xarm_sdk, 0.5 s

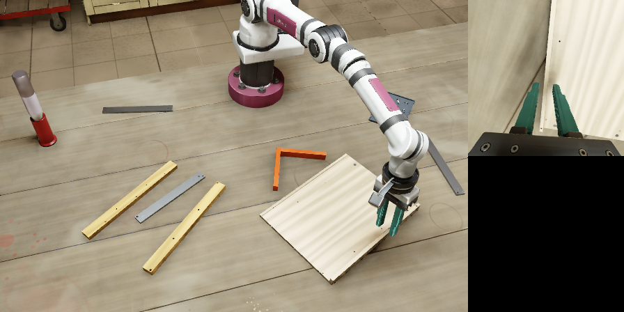R 584 126 809, 10 4 -99, -91 -41 -11, 24. Camera 1045 -352 1668, -65 18 -74, 26 97 0
arm.set_servo_cartesian([583.8, 126.2, 808.5, -173.9, -0.1, -65.5])
arm.set_gripper_position(254)

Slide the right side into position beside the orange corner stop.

arm.set_servo_cartesian([584.7, 128.2, 785.3, -173.9, -0.1, -65.6])
